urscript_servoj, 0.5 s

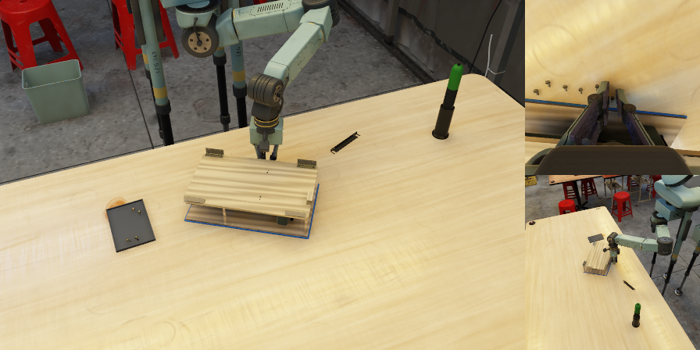R joints -69 104 92 122 79 81 -27, 632 58 777, 0 0 -100, 42 91 0, 11. Torso joints 569. Base. Camera 1618 -281 1713, -70 23 -68, 34 94 -3
servoj([-1.2115, 1.8122, 1.6037, 2.1263, 1.3813, 1.4135, -0.4638])
rq_move(231)
set_torso([0.569])
set_base([0.000, 0.000, 0.0000])

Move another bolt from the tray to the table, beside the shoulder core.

servoj([-1.2113, 1.8421, 1.5456, 2.1029, 1.3202, 1.4607, -0.3932])
rq_move(193)
